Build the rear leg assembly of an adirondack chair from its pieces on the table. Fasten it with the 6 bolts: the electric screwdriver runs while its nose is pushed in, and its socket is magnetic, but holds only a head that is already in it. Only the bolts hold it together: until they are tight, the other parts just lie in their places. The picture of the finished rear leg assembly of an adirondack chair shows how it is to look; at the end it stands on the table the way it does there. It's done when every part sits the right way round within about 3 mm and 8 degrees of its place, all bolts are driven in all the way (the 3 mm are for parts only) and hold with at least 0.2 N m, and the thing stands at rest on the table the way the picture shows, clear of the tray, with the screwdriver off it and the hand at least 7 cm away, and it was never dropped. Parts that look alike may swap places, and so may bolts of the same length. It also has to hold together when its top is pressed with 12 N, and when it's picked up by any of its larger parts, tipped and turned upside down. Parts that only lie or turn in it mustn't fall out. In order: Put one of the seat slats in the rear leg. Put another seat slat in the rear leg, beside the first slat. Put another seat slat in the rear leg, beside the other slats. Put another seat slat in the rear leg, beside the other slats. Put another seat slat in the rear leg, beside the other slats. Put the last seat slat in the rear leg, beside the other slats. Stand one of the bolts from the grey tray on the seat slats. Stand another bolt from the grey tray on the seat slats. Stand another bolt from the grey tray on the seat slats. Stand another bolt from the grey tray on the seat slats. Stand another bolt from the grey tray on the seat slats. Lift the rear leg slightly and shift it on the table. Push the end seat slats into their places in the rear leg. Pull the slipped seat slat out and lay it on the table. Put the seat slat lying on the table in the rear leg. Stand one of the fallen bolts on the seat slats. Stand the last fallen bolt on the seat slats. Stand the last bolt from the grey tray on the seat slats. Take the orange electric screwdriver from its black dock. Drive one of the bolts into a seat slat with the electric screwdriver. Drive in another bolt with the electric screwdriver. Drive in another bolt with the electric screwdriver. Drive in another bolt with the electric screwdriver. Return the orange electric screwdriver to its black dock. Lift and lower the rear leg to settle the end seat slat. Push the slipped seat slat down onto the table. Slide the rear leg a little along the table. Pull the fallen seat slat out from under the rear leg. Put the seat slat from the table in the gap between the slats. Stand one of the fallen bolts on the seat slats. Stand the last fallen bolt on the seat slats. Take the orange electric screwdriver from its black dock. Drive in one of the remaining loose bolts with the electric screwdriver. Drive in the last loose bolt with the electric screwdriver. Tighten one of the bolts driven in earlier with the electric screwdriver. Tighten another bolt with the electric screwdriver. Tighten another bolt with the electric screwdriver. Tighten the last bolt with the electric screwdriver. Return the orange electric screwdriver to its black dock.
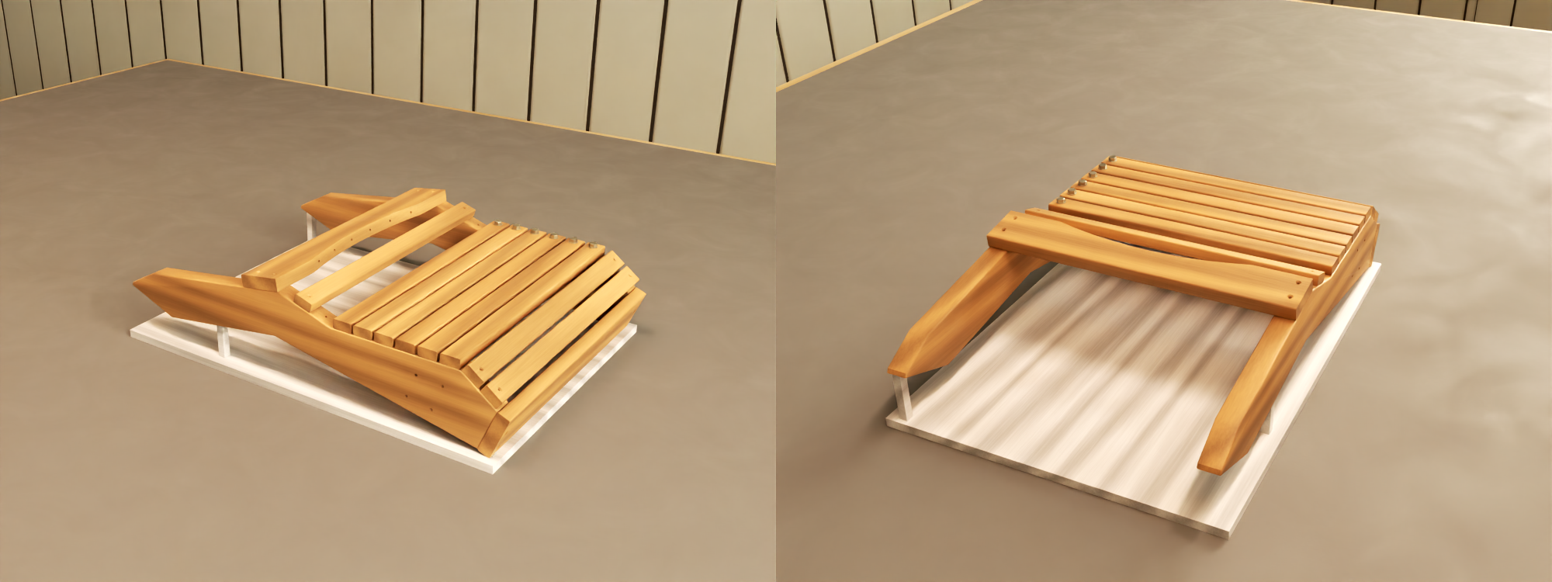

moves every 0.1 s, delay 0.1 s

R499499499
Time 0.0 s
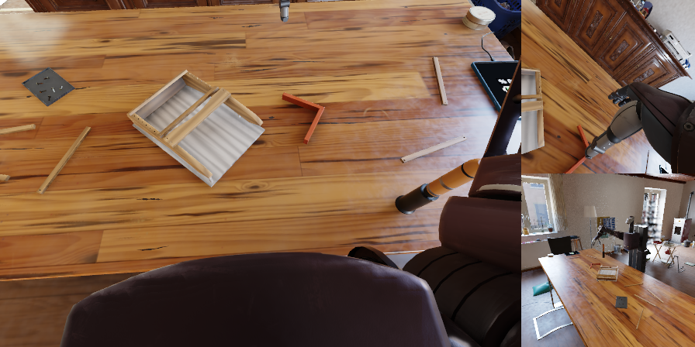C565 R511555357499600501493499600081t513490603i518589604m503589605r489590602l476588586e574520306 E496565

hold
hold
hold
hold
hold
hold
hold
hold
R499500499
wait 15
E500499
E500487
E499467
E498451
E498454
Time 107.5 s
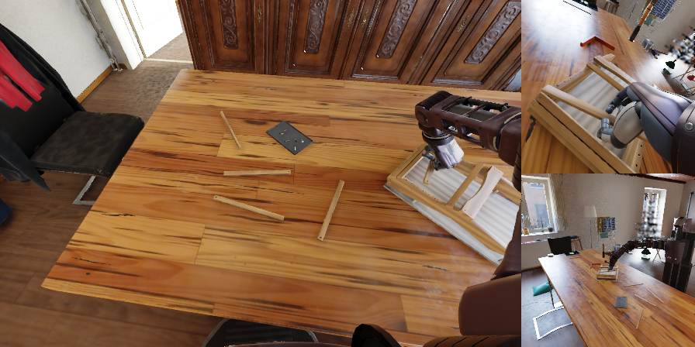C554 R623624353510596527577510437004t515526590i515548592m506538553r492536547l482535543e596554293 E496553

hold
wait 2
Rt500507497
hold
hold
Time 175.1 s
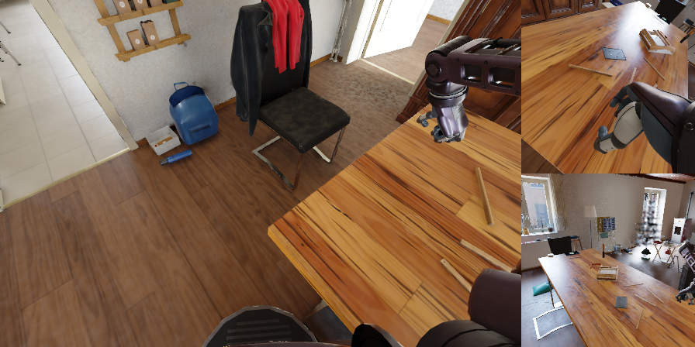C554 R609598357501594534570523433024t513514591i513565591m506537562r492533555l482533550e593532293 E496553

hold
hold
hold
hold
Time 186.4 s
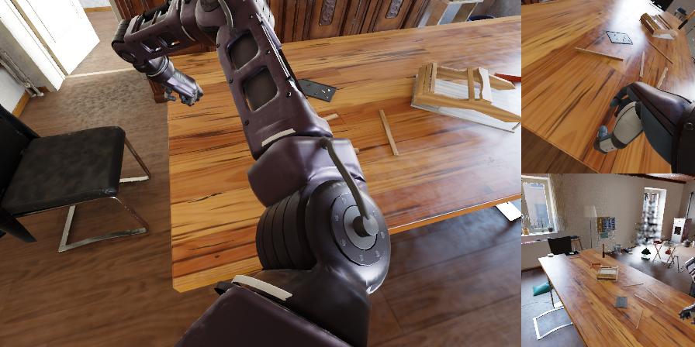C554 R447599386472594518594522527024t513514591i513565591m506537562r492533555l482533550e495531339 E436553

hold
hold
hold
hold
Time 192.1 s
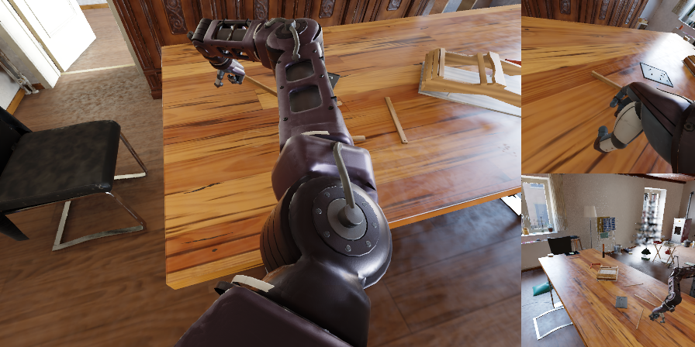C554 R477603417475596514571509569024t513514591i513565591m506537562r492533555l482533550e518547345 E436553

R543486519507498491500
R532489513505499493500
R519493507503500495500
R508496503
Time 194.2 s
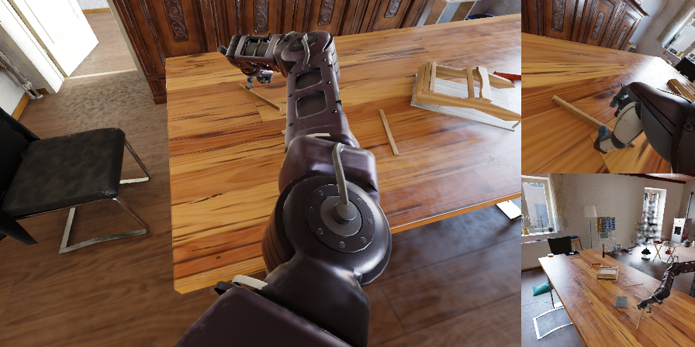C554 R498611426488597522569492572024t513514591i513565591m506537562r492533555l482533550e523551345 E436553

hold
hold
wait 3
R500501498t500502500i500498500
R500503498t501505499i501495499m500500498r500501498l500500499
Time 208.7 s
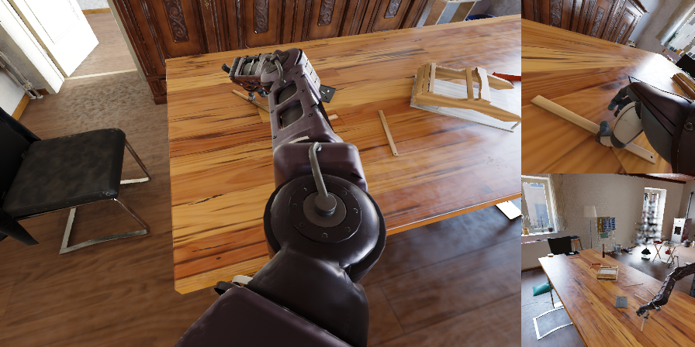C554 R498625428488596524570491570013t514522590i515557591m505537563r492534555l482533550e515559345 E436553

R494503492500498500500
R492505490500497500500
R493507491500497500500
R497507494
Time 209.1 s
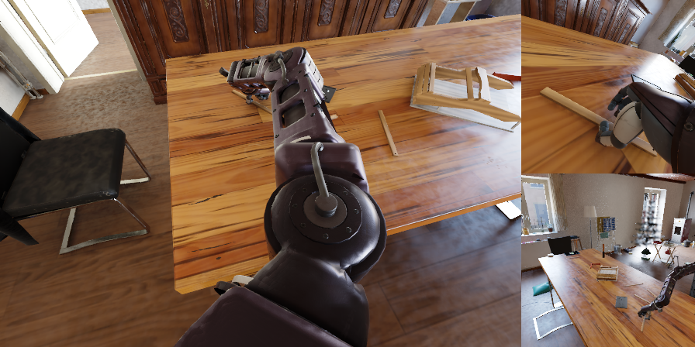C554 R496627426487596523568492573013t514522590i515557591m505537563r492534555l482533550e517558345 E436553

R499506497
R500503498
hold
hold
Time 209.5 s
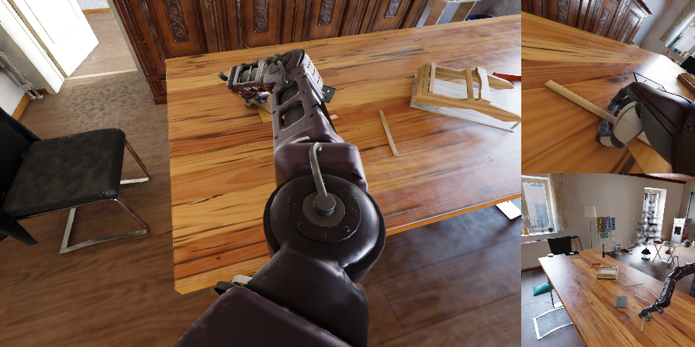C554 R495629425487596523568492573013t514522590i515557591m505537563r492534555l482533550e517559345 E436553

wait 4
R500500499
hold
R500501499
hold
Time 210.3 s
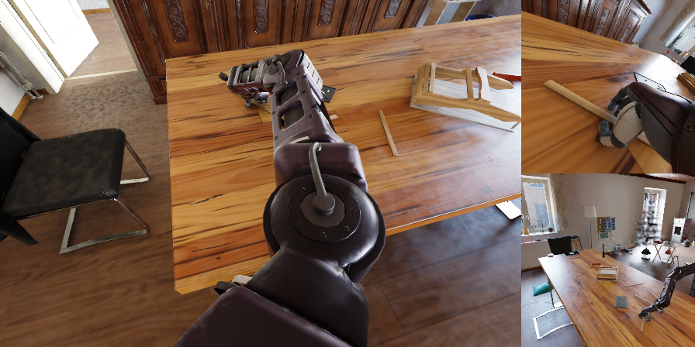C554 R495629425487596523568492573013t514522590i515557591m505537563r492534555l482533550e516559345 E436553

R500501498
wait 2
R500500499t500504501i500495501
hold
Ri500495500
Rt500503500i501494499
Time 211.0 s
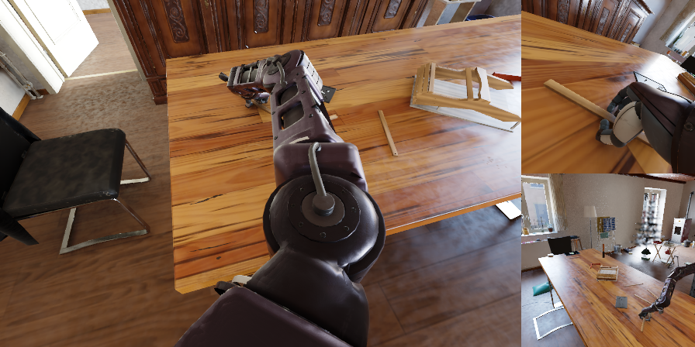C554 R495629425487596523568492573008t515525590i515553592m506537563r492534555l482533550e516559345 E436553

Ri501494500
Rt500502500
Rt500499499i500499499
Rt500502498i501497497m500500498r500500499l500500498
R500500499t500505498i501495496m500500497r500500497l501500498
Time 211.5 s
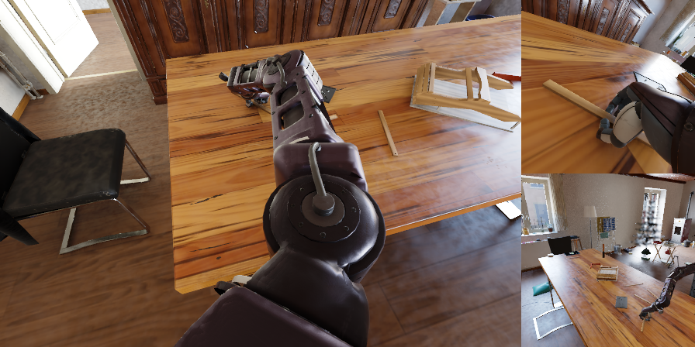C554 R495629425487596523568492573005t515525590i515549593m506537563r492534555l482533550e516559345 E436553

Rt500506498
Rt500506498i501494497m500500497l501500498
R500500499t500507498m500500497r500500498
Rr500500498l500500498
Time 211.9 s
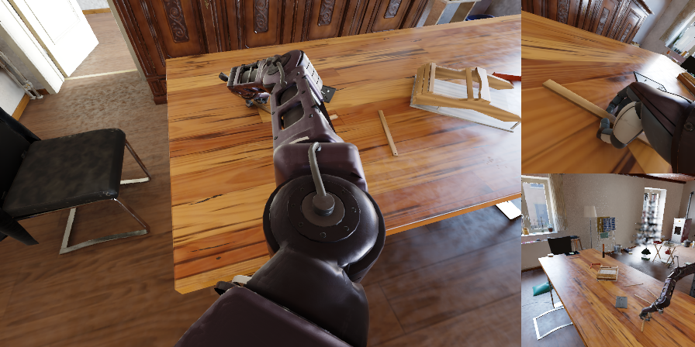C554 R495629425487596523568492573004t515526590i516549591m506537559r492534553l483533548e516559345 E436553

Rm500500497r500500498l500500498
Rr500500498
Rm500500497r500500498l500500498
Rr500500498
Rm500500498r500501498l500501498
Rm500501498
hold
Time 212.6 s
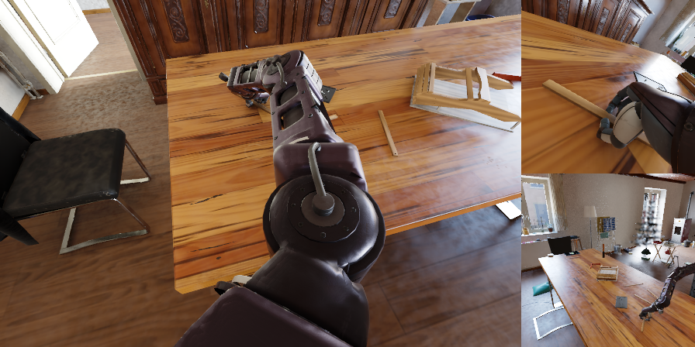C554 R495629425487596523568492573004t515526590i516549591m506537554r492534548l482533544e516560345 E436553

Rr500501499l500501499
hold
hold
Rr499501499
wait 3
Rt501506497
hold
Rt501506498
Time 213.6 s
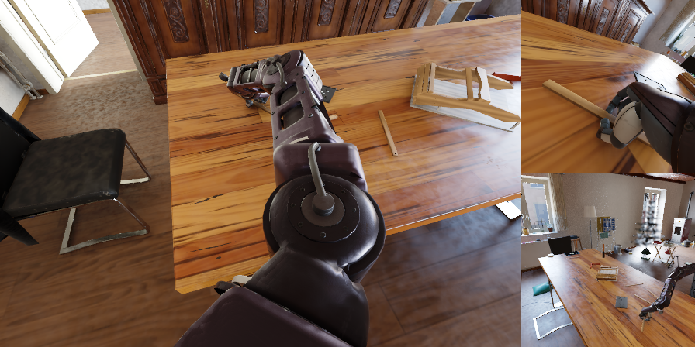C554 R495629425487596523568492573005t515526590i516549591m506538553r491536547l482535543e516560345 E436553

hold
R500496498
R500491498
R499479498
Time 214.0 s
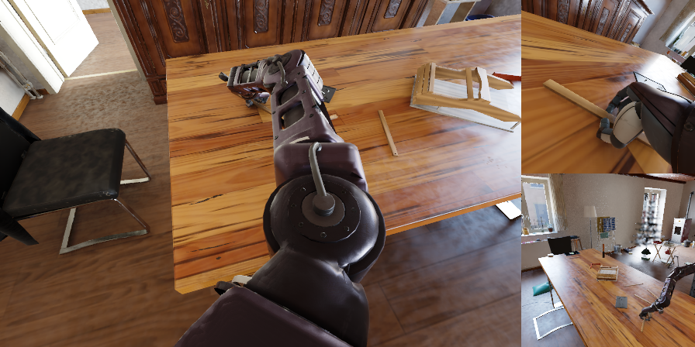C554 R495629425487597523567492573005t515526590i516549591m506538553r491536547l482535543e517559345 E436553

R499469499
R499463500
R501465500t501507497
R501474500
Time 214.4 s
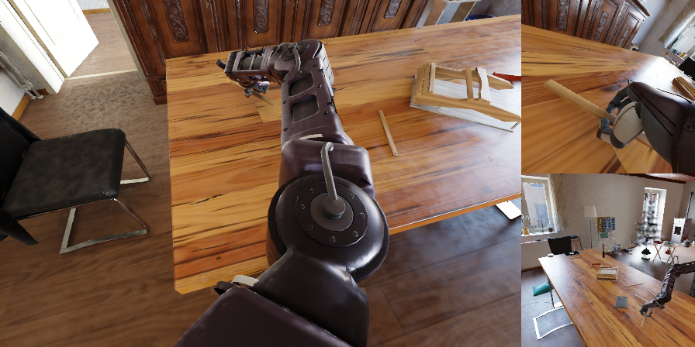C554 R495618425487596523568492573005t515526590i516549591m506538553r491536547l482535543e521555345 E436553

R501485499
hold
hold
hold
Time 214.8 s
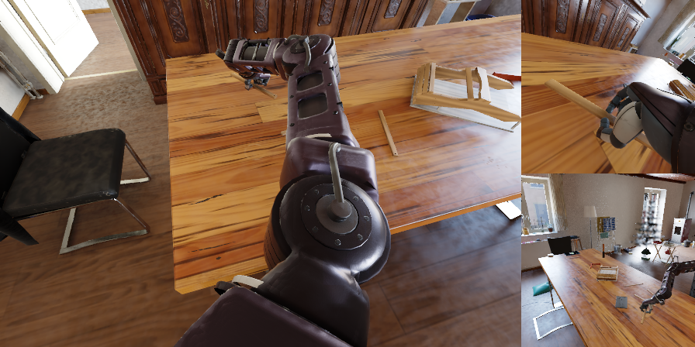C554 R495612425487596523568492573005t516526590i516549591m506538553r491536547l482535543e524553345 E436553

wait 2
R499497499
R500492499e499492500
R500484499e499483500
R500476498e499475500
R499470498e500471500
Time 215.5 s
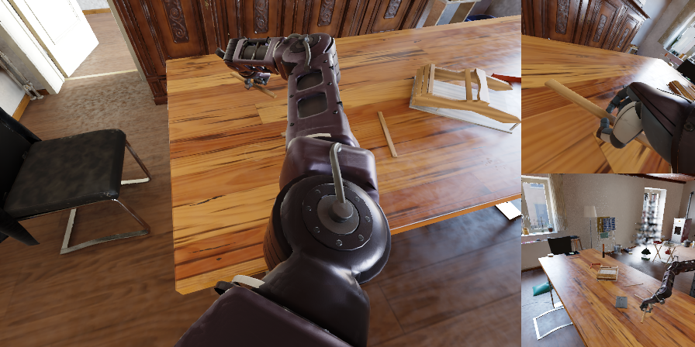C554 R495612425487596523568492573005t516526590i516549591m506538553r491536547l482535543e524552345 E436553

R500466498e500467500
R500465499e499465500
R500466499e499466500
R500470499e499471500
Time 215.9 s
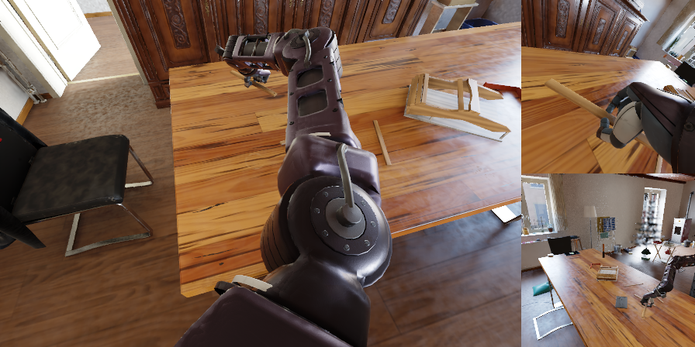C554 R495609425487596523567492573005t516526590i516549591m506538553r491536547l482535543e524550345 E436553

R500476498e500477500
R501484498
R501492499
hold
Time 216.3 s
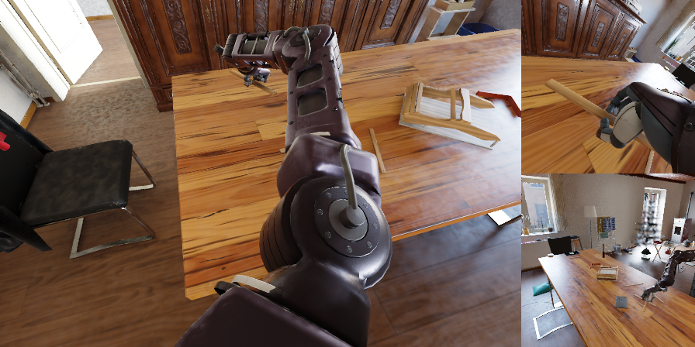C554 R495609425487596523568492573005t516526590i516549591m506538553r491536547l482535543e524549345 E436553

Ri500494498
hold
hold
Ri501494497
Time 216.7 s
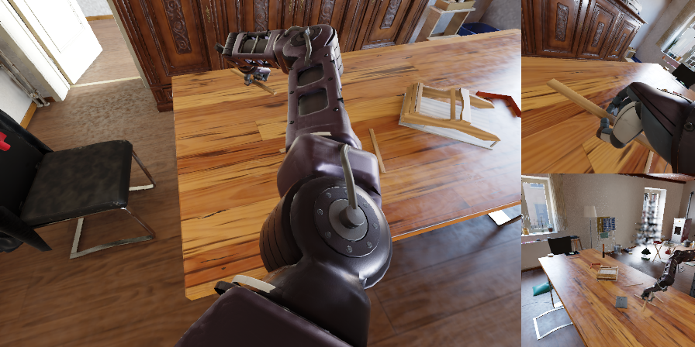C554 R495608425487596523568492573005t516526590i515549592m506538553r491536547l482535543e524549345 E436553

hold
B495498496
B486495490
B474491482
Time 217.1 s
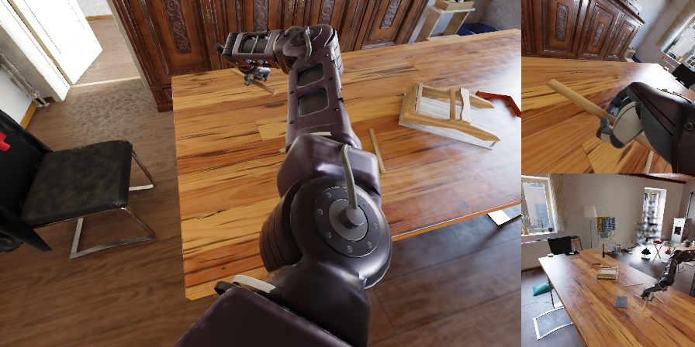C554 R495608425487596523568491573005t516526590i515549592m506538553r491536547l482535543e525549345 E436553

B464487475
B455484468
B447482463
B441481459
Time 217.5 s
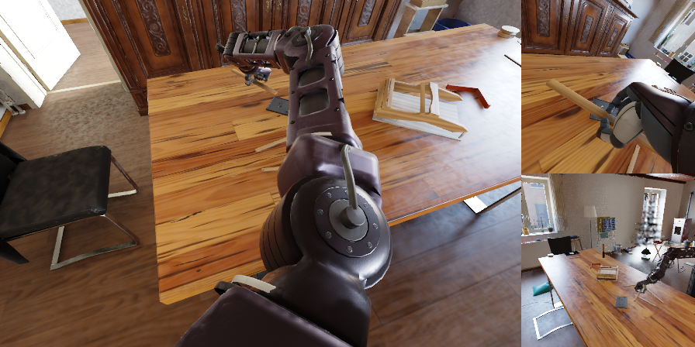C554 R496608425487596523568492573005t516526590i515549592m506538553r491536547l482535543e525549345 E436553

R500498497 B437480456
B435479454
B434478453
B434478454
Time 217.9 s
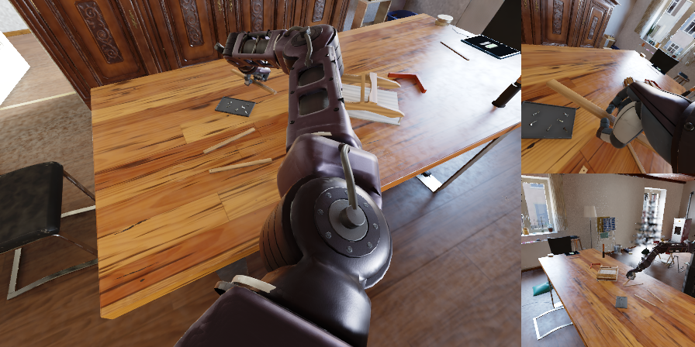C554 R495608425487596523568492573005t516526590i515549592m506538553r491536547l482535543e524549345 E436553

B438479456
Rt500507497 B443481460
B450484464
B458486470
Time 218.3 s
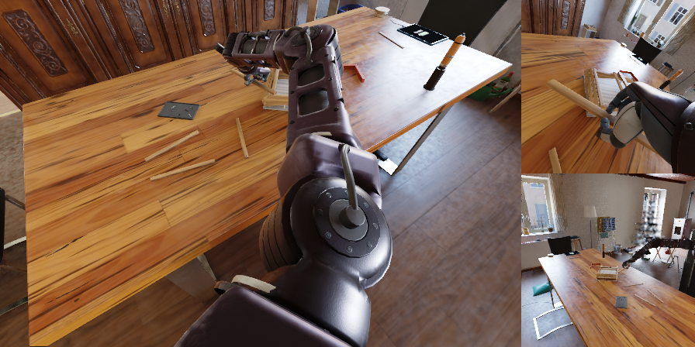C554 R495608425487596523568492573005t516526590i515549592m506538553r491536547l482535543e523549345 E436553

B467489477
B477491484
B488495491
B498496496
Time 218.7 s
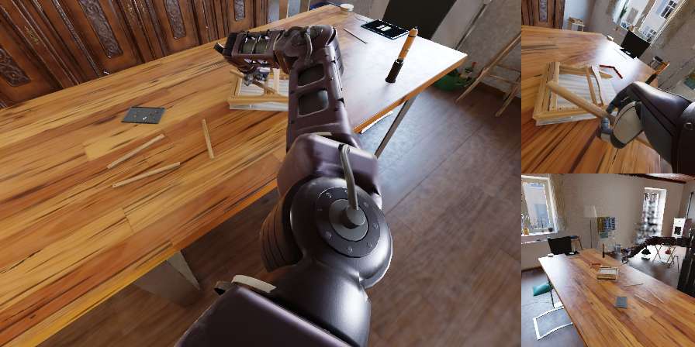C554 R495608425487596523568492573005t515526590i515549592m506538553r491536547l482535543e523549345 E436553

B507492496
B515483492
B523473487
B529464484
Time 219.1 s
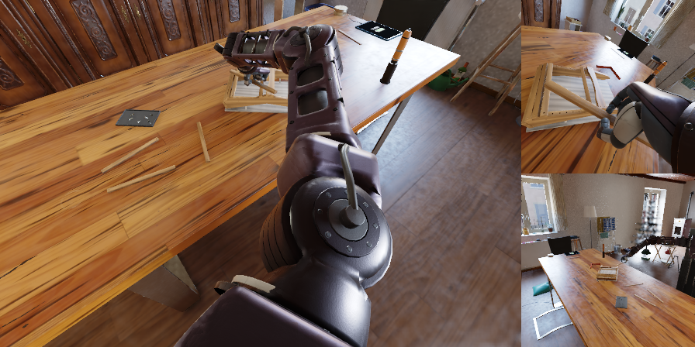C554 R495608426487596523567491573005t515526590i515549592m506538553r491536547l482535543e524549347 E436553

B534457481
B538452478
B541448476
B543446475
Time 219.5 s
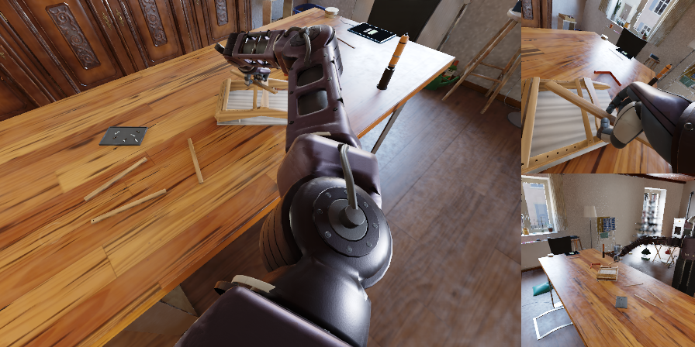C554 R495608425487596523568492573005t515526590i515549592m506538553r491536547l482535543e524549345 E436553

B543446475
B542447475
B540450477
B536455479
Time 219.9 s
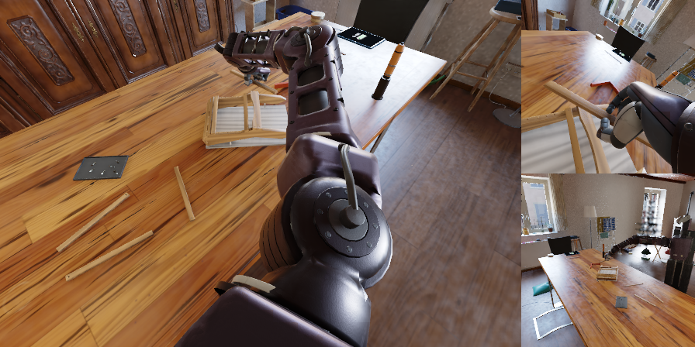C554 R495609425487596523568492573005t515526590i515549592m506538553r491536547l482535543e524549345 E436553

Ri501493496 B530462482
B525469486
B518477490
B511487494
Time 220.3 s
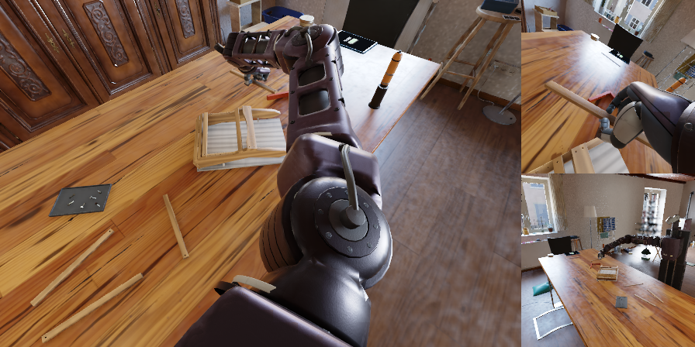C554 R495609425487597523568492573005t515526590i515549592m506538553r491536547l482535543e524549344 E436553

hold
hold
hold
hold
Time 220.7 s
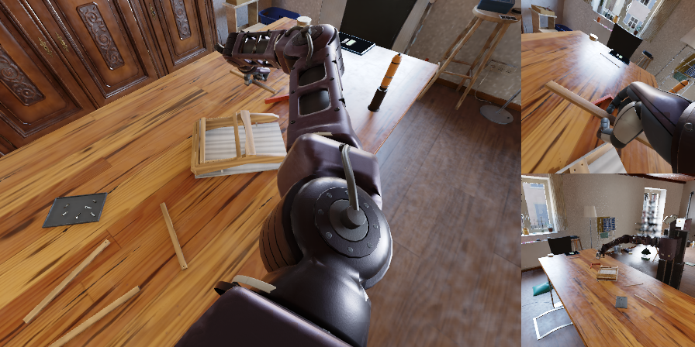C554 R495608425487596523568492573005t515526590i515549592m506538553r491536547l482535543e525549345 E436553

hold
hold
hold
hold
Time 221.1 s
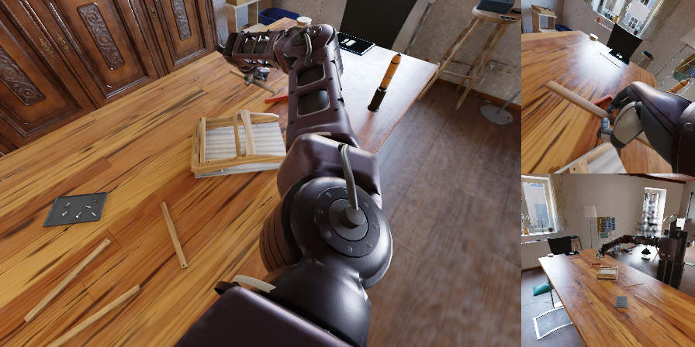C554 R495609425487596523568492573005t515526590i515549592m506538553r491536547l482535543e524549345 E436553

hold
hold
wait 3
E512500
E537500
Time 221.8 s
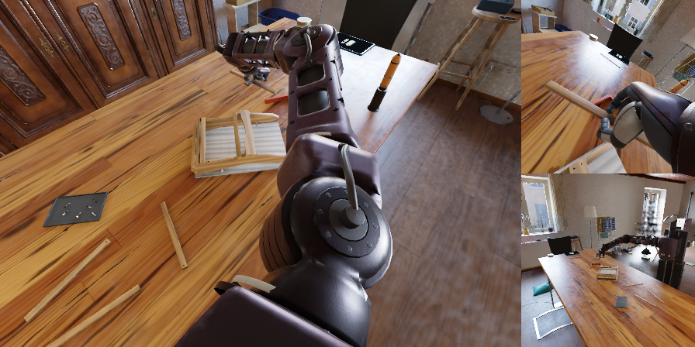C554 R495608425487596523568492573005t515526590i515549592m506538553r491536547l482535543e524549345 E436553

E571500
E605500
E631500
E644500
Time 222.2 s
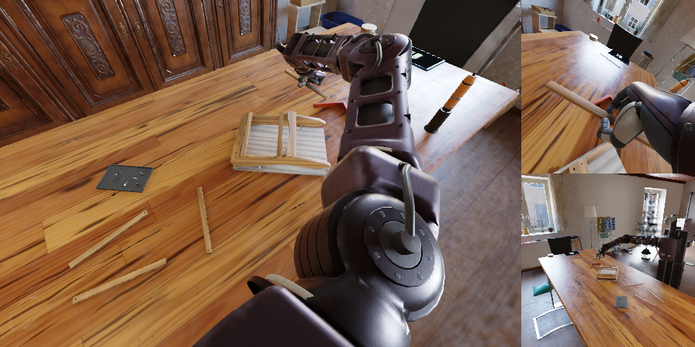C554 R552608419494596526586492550005t515526590i515549592m506538553r491536547l482535543e556549334 E453553

E643500
E629500
E602500
E566500
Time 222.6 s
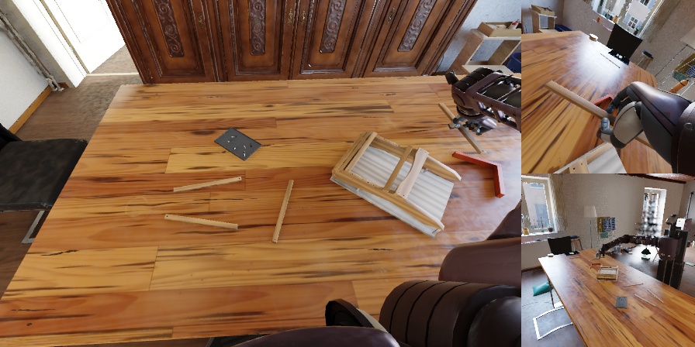C554 R647608360509596525600492495005t515526590i515549592m506538553r491536547l482535543e604549287 E486553

hold
hold
hold
hold
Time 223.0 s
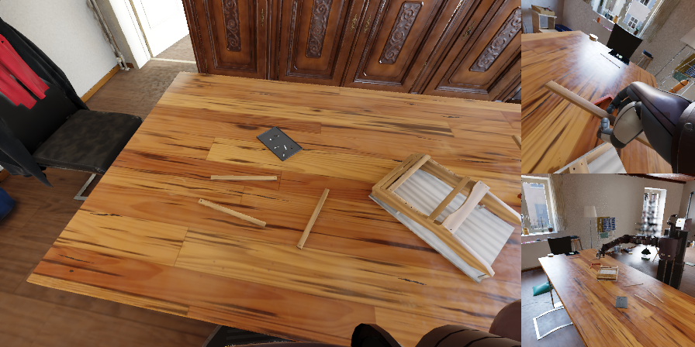C554 R667608334513596523597492479005t515526590i515549592m506538553r491536547l482535543e612549269 E496553

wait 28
Rt500506497
hold
hold
hold
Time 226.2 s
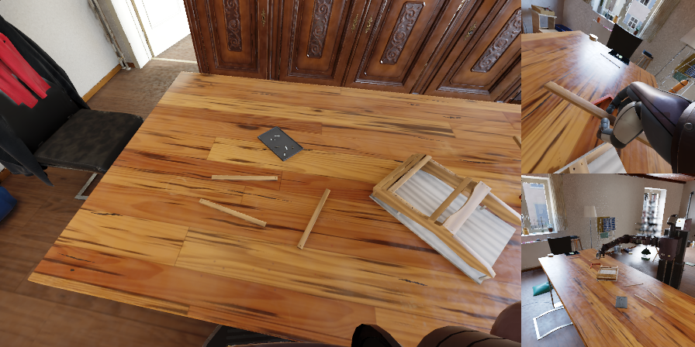C554 R667608334513596523597492478005t515526590i515548592m506538553r491536547l482535543e612549269 E496553

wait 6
Rt501507497
R497500500
R494501500500501500500
R486503501501504501500
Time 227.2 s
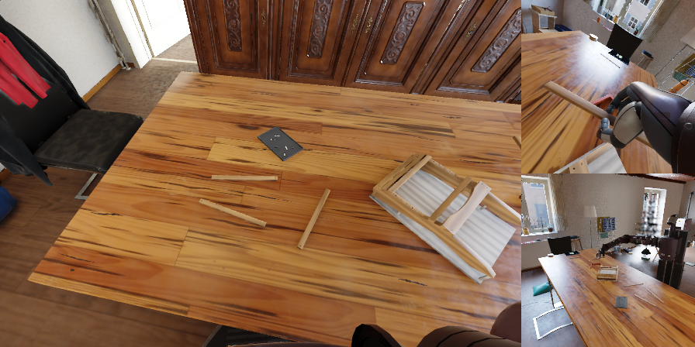C554 R667609334513596523597492478005t515526590i515548592m506538553r491536547l482535543e612549269 E496553

R477505502501507502500
R466507504502510503500
R459509506502512504500
R455510507502513504500
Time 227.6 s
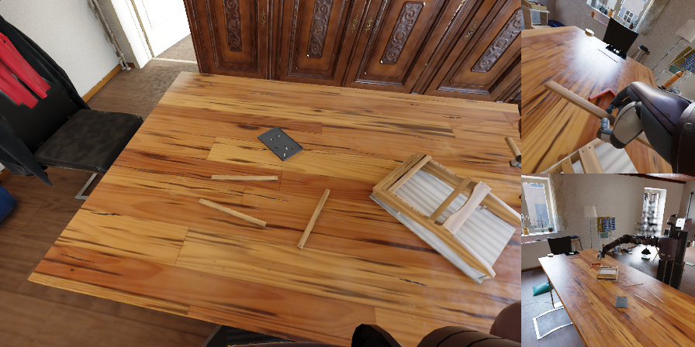C554 R659611335513596523595494470005t515526590i515548592m506538553r491536547l482535543e612549270 E496553

R454511508502514504500
R454511508502514504500
R453512508503514504500
R453512508503513504500e486495523
